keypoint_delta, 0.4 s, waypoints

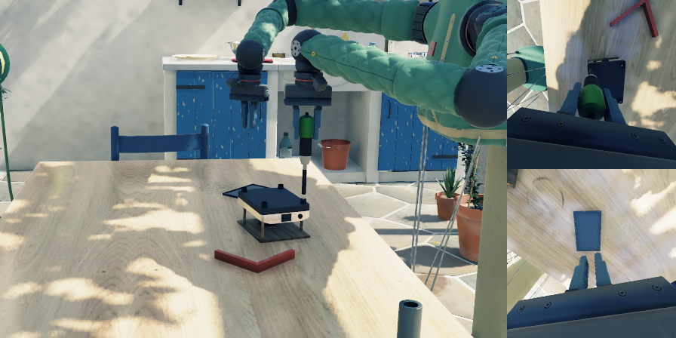R -8 381 2148, -1 100 0, -90 0 43, 13. L 134 330 1733, 0 100 -2, -100 -1 -3, 36. Camera 593, 0 24 97, 100 -2 0

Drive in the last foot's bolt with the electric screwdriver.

R500500500 L499510502536500500464499498
